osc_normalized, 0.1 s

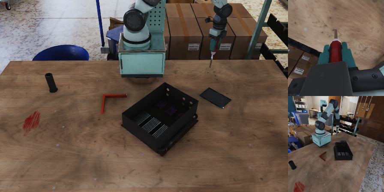R -5 417 194, 1 0 -100, 67 -74 0, 27. Camera 1176 1 897, -74 1 -67, 1 100 0

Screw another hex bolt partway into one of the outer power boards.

[-0.029, 0.014, -0.040, 0.006, 0.001, 0.032, 1.00]
